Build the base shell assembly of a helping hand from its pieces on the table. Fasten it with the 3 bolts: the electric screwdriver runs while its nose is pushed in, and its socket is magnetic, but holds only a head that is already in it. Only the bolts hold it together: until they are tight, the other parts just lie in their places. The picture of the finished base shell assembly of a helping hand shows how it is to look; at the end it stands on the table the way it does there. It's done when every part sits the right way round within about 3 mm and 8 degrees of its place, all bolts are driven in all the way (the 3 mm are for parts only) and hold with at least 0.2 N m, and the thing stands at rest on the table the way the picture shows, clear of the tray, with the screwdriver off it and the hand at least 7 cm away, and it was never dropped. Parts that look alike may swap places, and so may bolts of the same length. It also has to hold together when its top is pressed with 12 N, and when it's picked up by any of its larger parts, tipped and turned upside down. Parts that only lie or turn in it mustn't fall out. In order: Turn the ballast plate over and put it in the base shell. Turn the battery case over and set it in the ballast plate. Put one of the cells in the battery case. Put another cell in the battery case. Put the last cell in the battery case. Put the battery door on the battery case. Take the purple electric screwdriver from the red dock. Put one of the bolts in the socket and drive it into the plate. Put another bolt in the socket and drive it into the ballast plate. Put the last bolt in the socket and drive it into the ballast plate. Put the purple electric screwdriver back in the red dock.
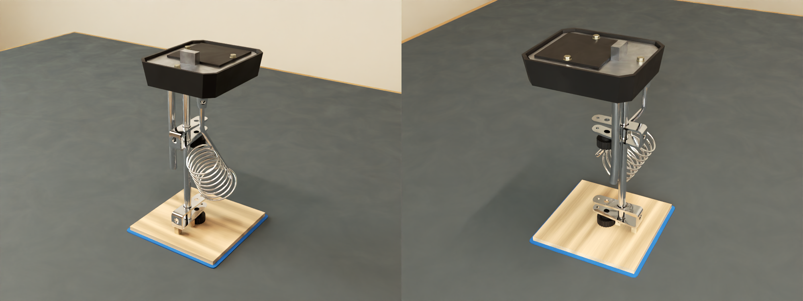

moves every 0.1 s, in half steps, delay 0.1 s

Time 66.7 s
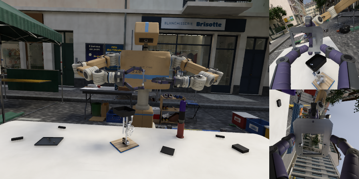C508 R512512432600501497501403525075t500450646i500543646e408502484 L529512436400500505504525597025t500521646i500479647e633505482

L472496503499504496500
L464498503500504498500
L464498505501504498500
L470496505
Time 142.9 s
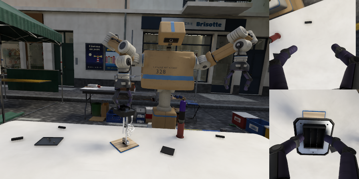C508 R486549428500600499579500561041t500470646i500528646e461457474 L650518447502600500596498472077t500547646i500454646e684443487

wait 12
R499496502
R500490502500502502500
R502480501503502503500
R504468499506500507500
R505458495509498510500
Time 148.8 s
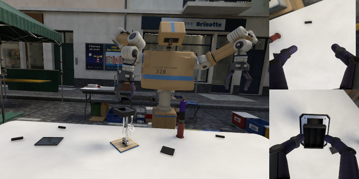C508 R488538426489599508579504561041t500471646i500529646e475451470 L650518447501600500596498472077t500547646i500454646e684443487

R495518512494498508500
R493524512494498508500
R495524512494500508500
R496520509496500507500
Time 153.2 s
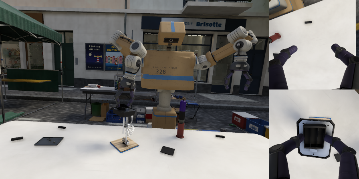C508 R487548429480598502578515561041t500471646i500529646e473455469 L650518447501600500596498472077t500547646i500454646e684443487

R501498504501500498500
R501498504504500493500
R499500502506500490500
R499500502507500488500
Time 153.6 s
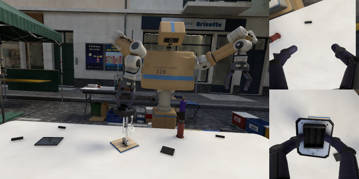C508 R487548429482598503578513561041t500471646i500529646e473455469 L650518447502600500596498472077t500547646i500454646e684443487

R499500502509500487500
R498500500510500489500
hold
R502498501
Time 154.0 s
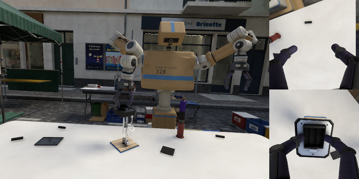C508 R487549428490599509579502561041t500471646i500529646e472457468 L650518447502600500596498472077t500547646i500454646e684443487

R502498501498500500500
R502500501
R502500501498500499500
R500500502497500497500
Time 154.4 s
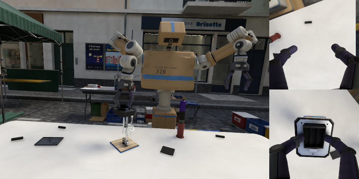C508 R487549428490599509579502562041t500471646i500529646e473457468 L650518447502600500596498472077t500547646i500454646e684443487

R499500504494500493500
R499502504492500494500
R499500504490500494500
R499498504490500492500
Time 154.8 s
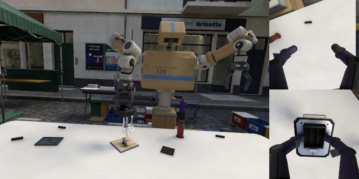C508 R487550428493600505579502561041t500471646i500529646e468457470 L650518447502600500596498472077t500547646i500454646e684443487

R499498504492500492500
R498498507492500494500
R500496506495500495500
hold
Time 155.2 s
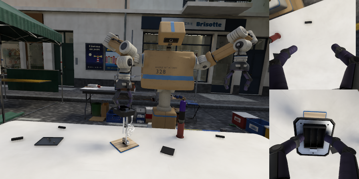C508 R487550428498600498579502561041t500471646i500529646e461458473 L650518447501600500596498472077t500547646i500454646e684443487

hold
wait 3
Rt500517495i500476492
Rt500507499i500491498
Rt500499500i500501500
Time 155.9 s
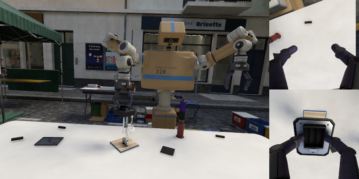C508 R487550428499600497579502561041t500470646i500529646e460458474 L650518447502600500596498472077t500547646i500454646e684443487

Rt500497500i500503500
R500498502t500497500i500503500
hold
R499498502t500496500i500505500
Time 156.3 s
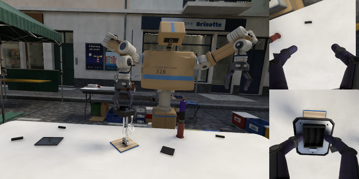C508 R487550428500600498579502561048t500467646i500532646e460458474 L650518447501600500596498472077t500547646i500454646e684443487

R499496502t500495500i500506500
R499494502
R499488502
R499486502
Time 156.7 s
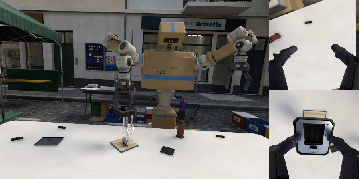C508 R487549428500600498579502561058t500462646i500537646e460457474 L650518447502600500596498472077t500547646i500454646e684443487

R500490502
R500494502
hold
hold
hold
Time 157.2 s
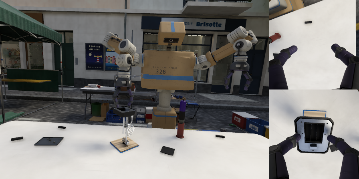C508 R487548428500600498579502561059t500462646i500537646e461457474 L650518447502600500596498472077t500547646i500454646e684443487

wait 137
Lt500505501i500495501
Lt500510502i500486502
Lt500519502i500478501
Lt500521499i500478499
Lt500514499i500485498
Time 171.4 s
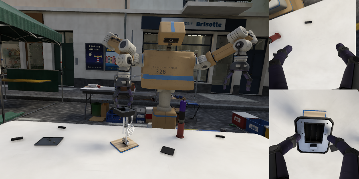C508 R487548428500600498579502561059t500462646i500537646e461457474 L650518447502600500596498472109t500562648i500437648e684443487

Lt500509498
Lt500505499
Lt500502499
hold
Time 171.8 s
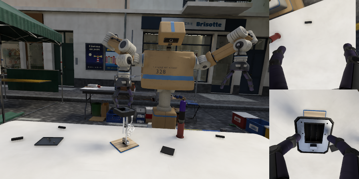C508 R487548428500600498579502561059t500462646i500537646e461457474 L650518447502600500596498472126t500575646i500427647e684443487

hold
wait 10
R499494504 L499502504500502502500t500489500i500511500e496496499
R499484504 L499514504501510504500t500487500i500512500
R498472509 L498532507500522506500t500488500i500511500e504506501
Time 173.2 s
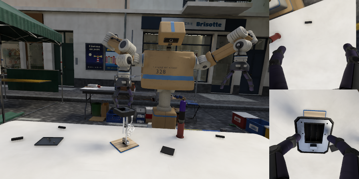C508 R487547428500600498579502561059t500462646i500537646e460456474 L650519447501600500596499471126t500572646i500429647e684442488

R495460520 L498550509500532508500t500492500i500510500
R492448533 L497564511501542512500t500494500i500511500
R487440545e481462532 L497576513500550515500t500495500i500511500
R485438553502500501500 L497582513496554516500t500495500i500511500e527560493
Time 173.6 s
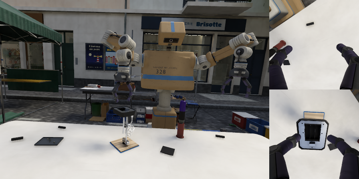C508 R486539432500600497579502561059t500462646i500537646e457452478 L649530448495600502586505450097t500558646i500444647e687447487

R481436565e475460546 L498588515494558518500t500493500i500511496
R480440565504500501500e476460552 L497590513494558518500t500492500i500511492e526576495
R480448561 L497590511492556518500t500492500i500512486
R484458550e487476536 L499592513490556519500t500492497i500512487e516574498
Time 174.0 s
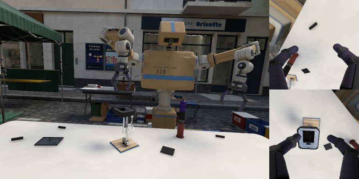C508 R481525446499600498579502561059t500462646i500537646e450442492 L648552451482598504552513416072t500549646i500460642e693465486

R488470534e497476528 L497590513488556519500t500492494i500511491
R493482520 L498588515488554519500t500492491i500511496e508564500
R497490511e505490505 L497590513487554520500t500490488i500506499
R499494504502500500500 L497582511484550519500t500490490i500505500
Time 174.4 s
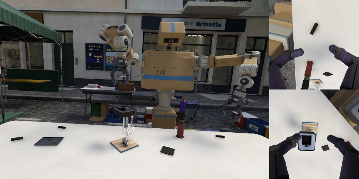C508 R479520452499600499579502561059t500462646i500537646e448439497 L648570453472596507516512402050t500539641i500473631e695475486

L496574509484544517500t500491493i500503500
L498558509487534514500t500494497e495546497
L498542507490526511500t500495499
L499522504493516506500t500495500
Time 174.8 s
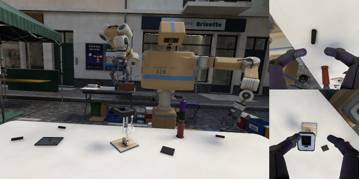C508 R479519452499600500579501561059t500462646i500537646e449438497 L647587454463592509481502402034t500528630i500478631e694485484

L499508504497506503500t500496500
hold
hold
hold
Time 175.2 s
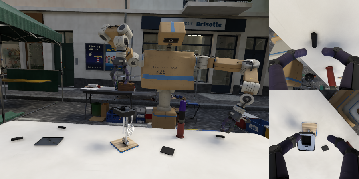C508 R479519452499600500579501561059t500462646i500537646e449438497 L646590455460591510475499403029t500523630i500478630e693487484

hold
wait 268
L500506502
L500514502500502500500
L500524502
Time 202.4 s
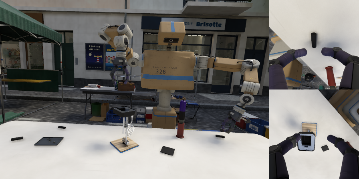C508 R479519452499600500579501561059t500462646i500537646e449438497 L647591455460591510475499403028t500523630i500478630e693489484

L500530502
L499532502498502500500
L500530502
L500520502
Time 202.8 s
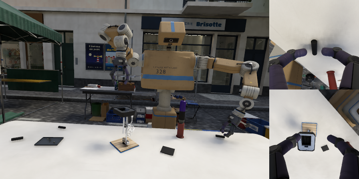C508 R479519452499600500579501561059t500462646i500537646e449438497 L647597455460591510473499404028t500523630i500478630e691492482

L500510502
L500504502500500498500
hold
hold
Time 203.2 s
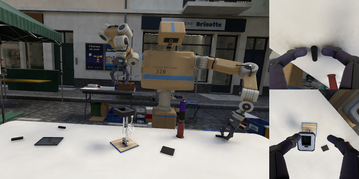C508 R479519452499600500579501561059t500462646i500537646e449438497 L647601455460591510473499404028t500523630i500478630e690494482

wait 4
L499498502
L499500502500498500500
L499502502
L500502502
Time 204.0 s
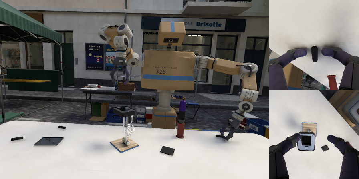C508 R479519452499600500579501561059t500462646i500537646e449438497 L647601455461591510474499404028t500523630i500478630e690494482

L500502502
hold
L500496502
Lt500500499i500503499
Lt500497499i500506498
L499498502t500495498i500509497
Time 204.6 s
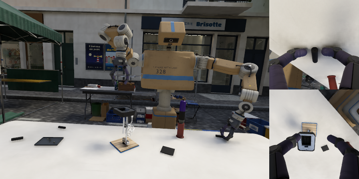C508 R479520452499600500579501561059t500462646i500537646e449438497 L647602455461591510474499403028t500523630i500478630e690495482

hold
Lt500496499
Lt500504502i500492503
hold
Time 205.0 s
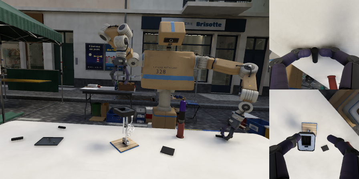C508 R479519452499600500579501561059t500462646i500537646e449438497 L647602455461591510474499403015t500518628i500487628e690495482

Lt500501501i500499502
L499502502t500496499i500506499
L499504502t500494498i500511497
hold
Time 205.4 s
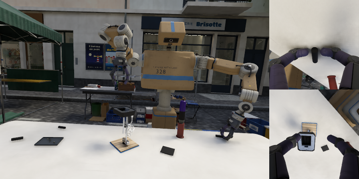C508 R479519452499600500579501561059t500462646i500537646e449438497 L647602455461591510474499403021t500520629i500483630e690495482

hold
Lt500497500i500503499
Li500503499
Lt500497500
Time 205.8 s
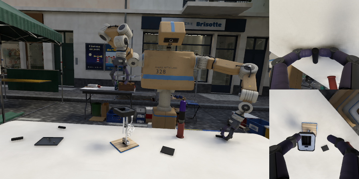C508 R479520452499600500579501561059t500462646i500537646e449438497 L646602455461591509474499404011t500516628i500489628e689495481

L501500504t500497500i500505499
Lt500496500
L501500504
L501498504t500496499i500505498
L501496504t500496499i500506498
L500492502
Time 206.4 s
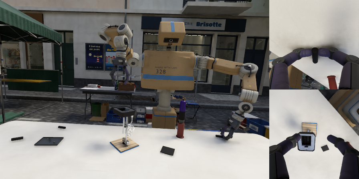C508 R479520452499600500579501561059t500462646i500537646e449438497 L647602455461591510474499403010t500515629i500489629e689495481

L499486502
L499482502t500495498i500507497
L499482502
hold
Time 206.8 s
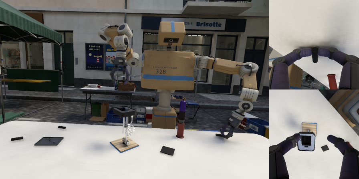C508 R479519452499600500579501561059t500462646i500537646e449438497 L647600455461591510474499403009t500515629i500489630e690494482

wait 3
L500496502
hold
Li500507496
hold
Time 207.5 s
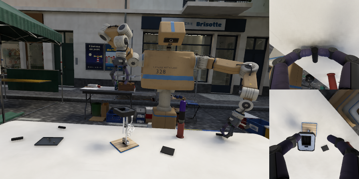C508 R479519452499600500579501561059t500462646i500537646e449438497 L647599455461591510474499403009t500515629i500489630e691493482

hold
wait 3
L498496500
L498488500
L498476499498502500500
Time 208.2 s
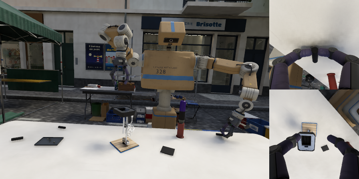C508 R479519452499600500579501561059t500462646i500537646e449438497 L647599455461591510474499403009t500515629i500489630e691493482

L492462494495504497500
L486450487495508495500
L480442478494512491500
L474436472491516490500
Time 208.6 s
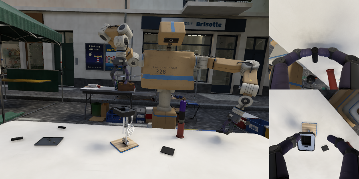C508 R479519452499600500579501561059t500462646i500537646e449438497 L645592453462592508471497404009t500515629i500489630e692489483

L471434468489518488500
L471436468489518488500
L473436468490518486500
L473436466490518486500
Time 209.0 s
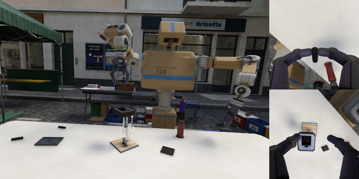C508 R479520452499600500579501561059t500462646i500537646e449438497 L639578446471596505458492409009t500515629i500489630e688480478

L470436464491520488500e456452466
L470436464490520486500
L471436466492518485500
L471438468492518485500
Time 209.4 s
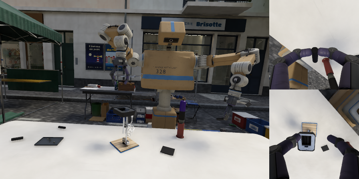C508 R479519452499600500579501561059t500462646i500537646e449438497 L633564437482598501445490417009t500515629i500489630e680470471

L471436466492520485500
L471436466492520485500
L471436468494520485500
L471436468494520485500
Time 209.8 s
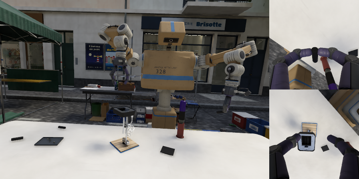C508 R479520452499600500579501561059t500462646i500537646e449438497 L627551430492600497433492426009t500514629i500489630e669461467

L474444472495518487500
L479452476495514489500
L485462483496510491500
L491474488497508495500
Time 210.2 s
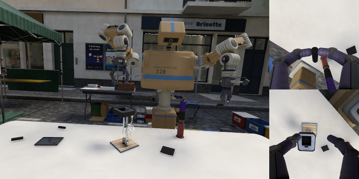C508 R479520452499600500579501561059t500462646i500537646e449438497 L621539423501600493423497436009t500514629i500489630e657453464

L497486495
L500494500
hold
hold
hold
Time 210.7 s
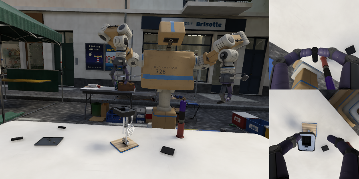C508 R479520452499600500579501561059t500462646i500537646e449438497 L620535421504600492421498439009t500514629i500489630e653451464

hold
B500499500
B500495500
B500487500
B500479500
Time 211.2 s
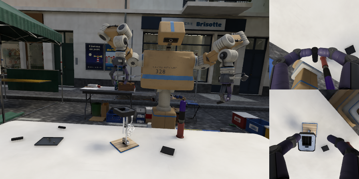C508 R478519452499600500579501561059t500462646i500537646e448438497 L619536421503600492421498439009t500514629i500489630e652451464

B500472500
B500464500
B500456500
B500451500
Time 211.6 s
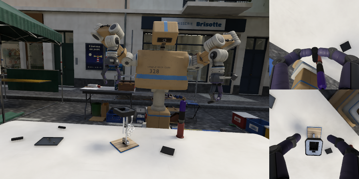C508 R461519453499600500579501561059t500462646i500537646e431438498 L602536421503600492421498439009t500514629i500489630e635451465

B500445500
B500441500
B500437500
B501433500
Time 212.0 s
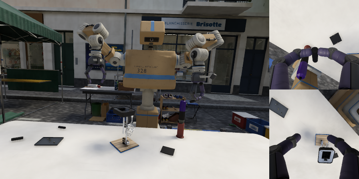C508 R439519453499600500579501561059t500462646i500537646e412438498 L580536422503600492421498439009t500514629i500489630e617451465

B501430499
B500429499
B500431500
B500431500
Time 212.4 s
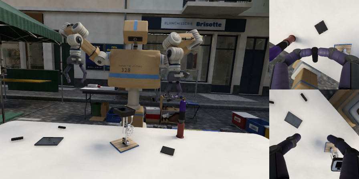C508 R404520454499600500579501561059t500462646i500537646e374438499 L545535423504600492421498439009t500514629i500489630e579451466

B500433500
B500434500
B500439500
B500444500
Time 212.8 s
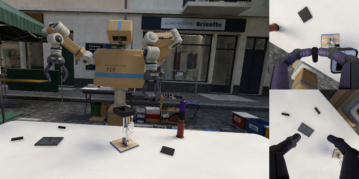C508 R379520455499600500579501561059t500462646i500537646e352438500 L520535423504600492421498439009t500514629i500489630e557451467

B500449500
B500454500
B500462500
B500469500
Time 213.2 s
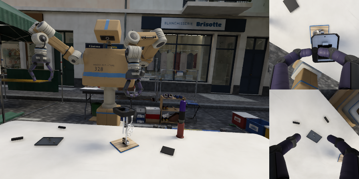C508 R355520456499600500579501561059t500462646i500537646e326438501 L496535424504600492421498439009t500514629i500489630e530451468

B500477500
B500484500
B500492500
hold
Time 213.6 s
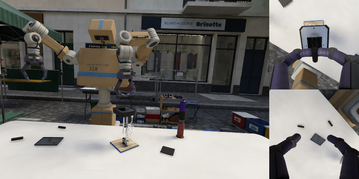C508 R348520456499600500579501561059t500462646i500537646e319438501 L489535424504600492421498439009t500514629i500489630e523451468

hold
hold
hold
hold
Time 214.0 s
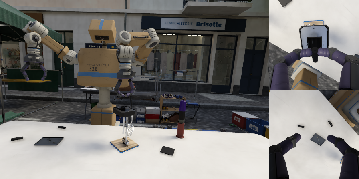C508 R348520456499600500579501561059t500462646i500537646e318438501 L489536424504600492421498439009t500514629i500489630e523451468

hold
hold
hold
hold
hold
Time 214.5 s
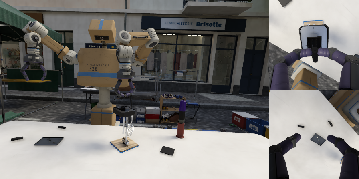C508 R348520456499600500579501561059t500462646i500537646e318438501 L489535424504600492421498439009t500514629i500489630e522451468

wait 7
L500504502
L499510502
L499514502
L499516502500498500500
